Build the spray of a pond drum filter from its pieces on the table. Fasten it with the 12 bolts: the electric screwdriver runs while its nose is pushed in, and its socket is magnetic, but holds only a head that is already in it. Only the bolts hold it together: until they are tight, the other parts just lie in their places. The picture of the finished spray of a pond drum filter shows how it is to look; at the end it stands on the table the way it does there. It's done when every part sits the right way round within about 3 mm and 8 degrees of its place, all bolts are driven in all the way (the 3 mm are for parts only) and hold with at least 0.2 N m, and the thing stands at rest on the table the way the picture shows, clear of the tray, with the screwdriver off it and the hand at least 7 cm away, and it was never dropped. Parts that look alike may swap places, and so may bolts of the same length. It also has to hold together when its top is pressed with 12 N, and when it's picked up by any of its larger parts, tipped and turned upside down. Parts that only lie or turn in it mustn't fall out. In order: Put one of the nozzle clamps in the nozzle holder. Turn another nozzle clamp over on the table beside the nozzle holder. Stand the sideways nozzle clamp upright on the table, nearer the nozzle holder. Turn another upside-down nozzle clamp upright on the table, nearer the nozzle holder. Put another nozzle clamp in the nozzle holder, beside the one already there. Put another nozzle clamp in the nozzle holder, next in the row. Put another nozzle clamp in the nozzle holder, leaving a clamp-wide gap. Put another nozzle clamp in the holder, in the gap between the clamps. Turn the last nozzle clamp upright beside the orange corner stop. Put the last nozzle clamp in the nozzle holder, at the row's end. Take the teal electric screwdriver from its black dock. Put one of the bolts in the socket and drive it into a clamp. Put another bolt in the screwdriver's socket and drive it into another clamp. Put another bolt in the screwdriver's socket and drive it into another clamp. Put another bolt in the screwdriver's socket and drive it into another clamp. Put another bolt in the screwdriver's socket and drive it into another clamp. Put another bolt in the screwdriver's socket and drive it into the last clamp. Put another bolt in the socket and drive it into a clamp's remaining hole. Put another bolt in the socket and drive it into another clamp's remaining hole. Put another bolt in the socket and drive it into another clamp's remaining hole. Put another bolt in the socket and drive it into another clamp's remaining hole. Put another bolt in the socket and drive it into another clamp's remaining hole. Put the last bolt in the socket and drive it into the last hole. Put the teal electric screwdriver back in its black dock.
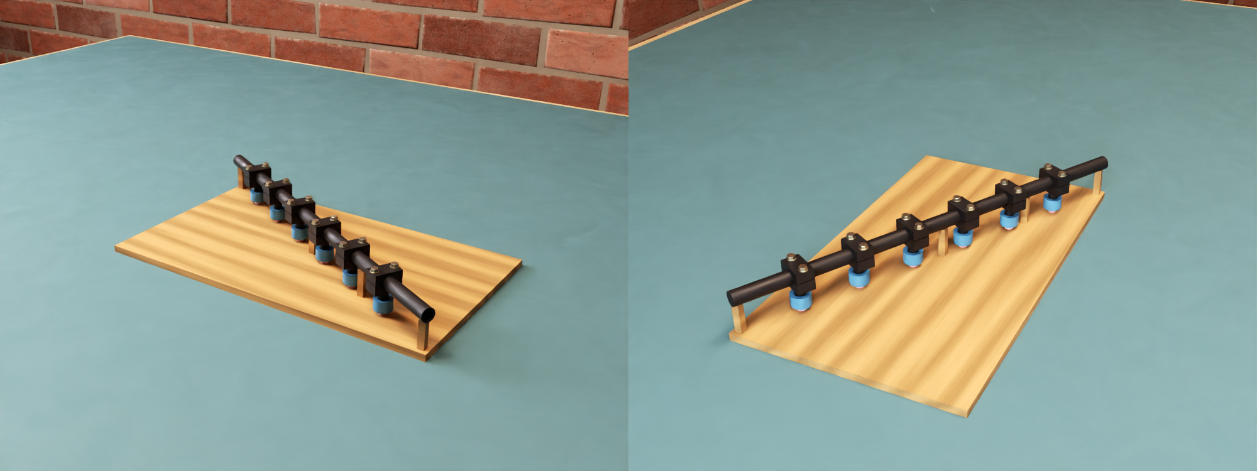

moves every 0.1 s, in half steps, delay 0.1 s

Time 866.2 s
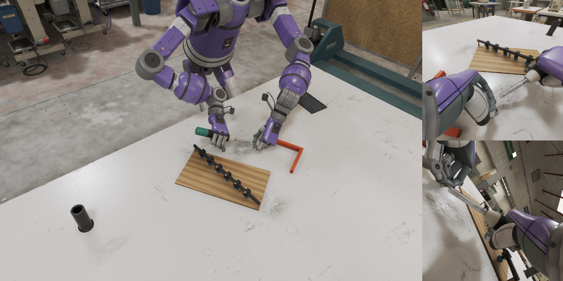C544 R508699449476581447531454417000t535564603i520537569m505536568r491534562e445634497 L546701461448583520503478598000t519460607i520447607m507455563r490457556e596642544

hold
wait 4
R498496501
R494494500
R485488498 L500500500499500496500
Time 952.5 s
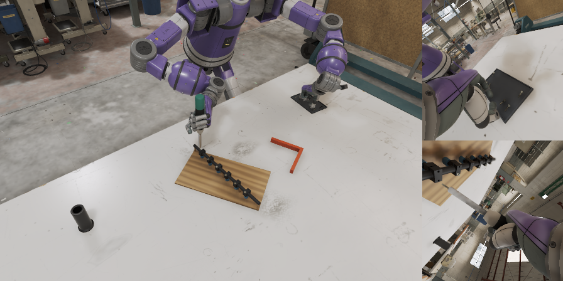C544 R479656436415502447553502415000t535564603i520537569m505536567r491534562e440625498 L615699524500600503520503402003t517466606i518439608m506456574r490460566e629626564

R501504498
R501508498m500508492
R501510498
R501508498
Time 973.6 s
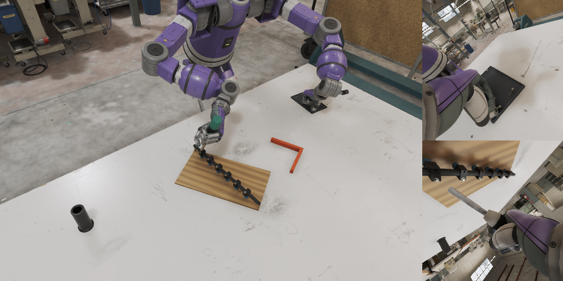C544 R488658422415500448548542423000t535564603i520537569m505536568r491534562e452624491 L618705525500600503520503402000t518459604i519446606m507455563r490457556e628630563

Lt500499500i500502499m500500501r500500501
L500500500m500501502r500501502
L500496500m500501503
Ri502508487 L500488500t500498499
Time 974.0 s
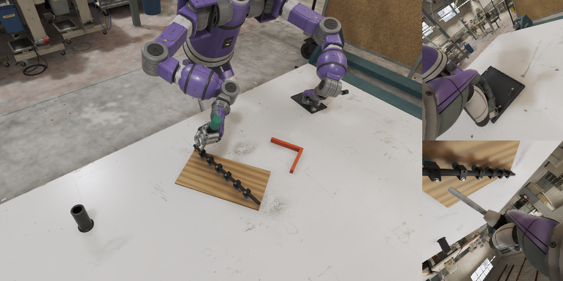C544 R488658422415500448548542423000t535564603i520537569m505536568r491534562e452624491 L618705525500600503520503402000t518460605i519446606m507455564r490457557e628630563

L500482500t500497499i500503499m500499500
L500482500t500496499m500499499r500499499
L500482500m500499498
Ri501508487m500508492 L500486500i501504498
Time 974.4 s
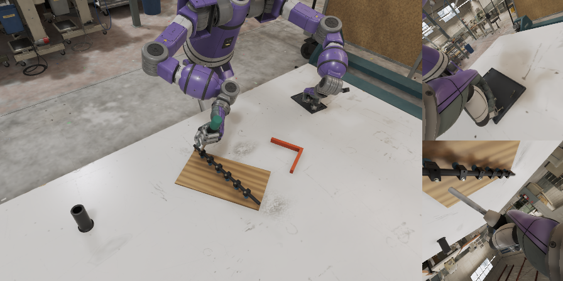C544 R488658422415500448548542423000t535564603i520537569m505536568r491534562e452624491 L618702525500600503520503402000t518459605i519446607m507455565r490458557e629628564

Lt501496498i501505498r500500499
Lm500500499
hold
hold
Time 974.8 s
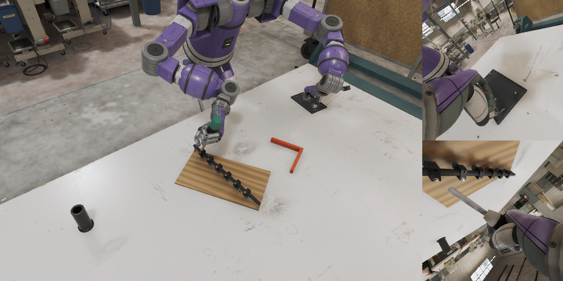C544 R488658422415500448548542423000t535564603i520537569m505537568r491534562e452624491 L618701525500600503520503402000t518459606i519447608m507455563r490457556e630628564

hold
Rm500507491r499510492
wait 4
Ri501508487
hold
L500498500
L500496500
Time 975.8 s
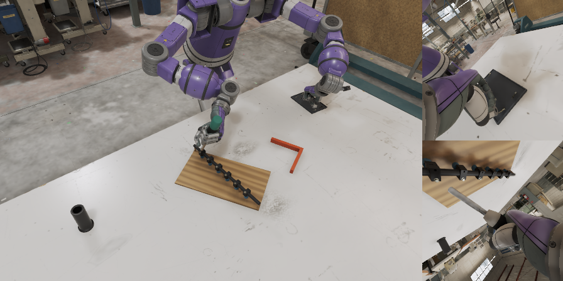C544 R488658422415500448548542423000t535564603i520537569m505536567r491534562e452624491 L618701525500600503520503402000t518459606i519447608m507455563r490457556e630628564

Rm500508493r499509491 L500494500498502499500
R507500504503498497500 L499492496495504497500
R515502508505494496500 L500490492495508497500
R529506514509490495500 L500490487492512494500
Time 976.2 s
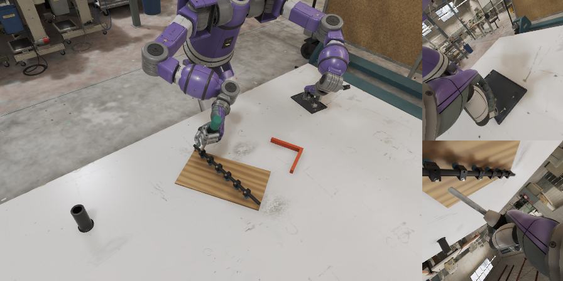C544 R488658423415501447548542423000t535564603i520537569m505536567r490534562e452624491 L618700524501600501519501402000t518459606i519447608m507455563r490457556e630627565

R542512521514486491500 L499492484487516491500
R559516530520482490500 L499494482484520490500
R569518535521480487500 L500496479484522490500
R574518536523478487500 L499500477483522491500
